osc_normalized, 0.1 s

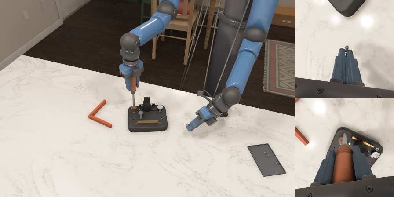R 540 -62 930, 0 0 -100, -100 6 0, 32. L 453 223 821, 56 -36 -74, -80 -2 -60, 2. Base. Camera 1082 658 1674, -49 -55 -68, -75 66 0

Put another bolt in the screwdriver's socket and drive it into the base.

[0.001, -0.002, -0.007, 0.000, 0.000, 0.000, 1.00, 0.049, -0.137, 0.010, -0.109, 0.014, 0.066, 1.00, 0.000, 0.000, 0.000]
